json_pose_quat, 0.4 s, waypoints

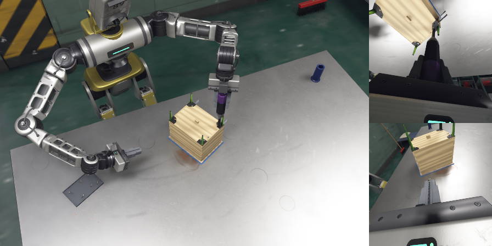R 454 -124 904, -3 91 -41, 100 5 3, 2. L 531 221 1068, 25 -19 -95, 62 78 1, 34. Base. Camera 1176 -326 2148, -49 29 -82, 52 85 -1
{"right": {"position": [0.454, -0.124, 0.904], "rotation": [0.387, -0.574, -0.612, -0.383], "gripper": 0.002}, "left": {"position": [0.531, 0.221, 1.068], "rotation": [0.149, 0.324, 0.933, -0.049], "gripper": 0.034}, "base": [0.000, 0.000, 0.000]}

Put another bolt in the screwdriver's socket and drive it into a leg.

{"right": {"position": [0.455, -0.075, 0.922], "rotation": [0.448, -0.542, -0.556, -0.442], "gripper": 0.000}, "left": {"position": [0.531, 0.221, 1.063], "rotation": [0.147, 0.325, 0.933, -0.048], "gripper": 0.024}}
